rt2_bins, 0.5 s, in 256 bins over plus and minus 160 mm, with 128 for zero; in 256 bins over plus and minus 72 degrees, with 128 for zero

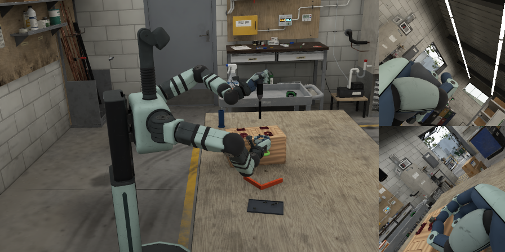R 550 -75 209, 6 99 12, 100 -6 0, 0, tips 15 34 90, 16 45 91, 5 38 53, -8 36 47. L 592 -95 506, 76 -57 30, -52 -82 -24, 0, tips 33 -54 86, 16 -30 65, 4 -27 61, -8 -25 56. Base. Camera -135 -1635 892, 20 92 -34, 97 -23 -5

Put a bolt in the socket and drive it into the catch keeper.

0 131 136 127 134 128 133 255 128 128 128 128 128 128 128 128 128 128 128 128 128 128 128 128 128 128 255 128 128 128 128 128 128 128 128 128 128 128 128 128 128 128
